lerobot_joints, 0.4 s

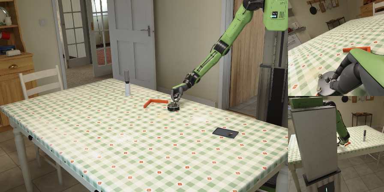R joints 2 31 47 5 101, 496 -489 53, 73 30 -62, 39 -92 0, 0, tips 15 37 124, 16 57 125, 6 44 67, -10 41 60. Torso joints 844. Base. Camera 2034 423 686, -75 -57 -32, -59 81 -5
{"j1.pos": 2.2, "j2.pos": 31.0, "j3.pos": 47.3, "j4.pos": 5.1, "j5.pos": 100.8, "grip.pos": 0, "thumb_x.pos": 15.2, "thumb_y.pos": 36.7, "thumb_z.pos": 124.5, "index_x.pos": 16.1, "index_y.pos": 57.3, "index_z.pos": 125.1, "middle_x.pos": 6.5, "middle_y.pos": 43.8, "middle_z.pos": 67.4, "ring_x.pos": -10.1, "ring_y.pos": 41.1, "ring_z.pos": 60.1, "t1.pos": 843.8, "forward.pos": 0.0, "left.pos": 0.0, "turn_left.pos": 0.0}

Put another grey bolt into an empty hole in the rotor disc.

{"j1.pos": 2.8, "j2.pos": 30.7, "j3.pos": 45.9, "j4.pos": 6.0, "j5.pos": 100.3, "grip.pos": 0, "thumb_x.pos": 16.0, "thumb_y.pos": 41.9, "thumb_z.pos": 122.9, "index_x.pos": 16.8, "index_y.pos": 52.6, "index_z.pos": 123.6, "middle_x.pos": 6.4, "middle_y.pos": 43.8, "middle_z.pos": 67.3, "ring_x.pos": -10.1, "ring_y.pos": 41.2, "ring_z.pos": 60.0, "t1.pos": 843.8, "forward.pos": 0.0, "left.pos": 0.0, "turn_left.pos": 0.0}
